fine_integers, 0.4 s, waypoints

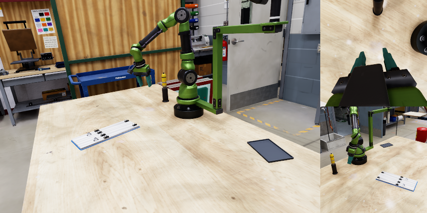R 164 -222 163, -22 -17 -96, -60 80 0, 52. Camera 621 1013 473, -38 -86 -33, -90 43 -8
16439,-22216,16266,9123,-27232,1335,5217

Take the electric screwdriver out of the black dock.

1789,-27178,21753,12110,-24579,2650,5217
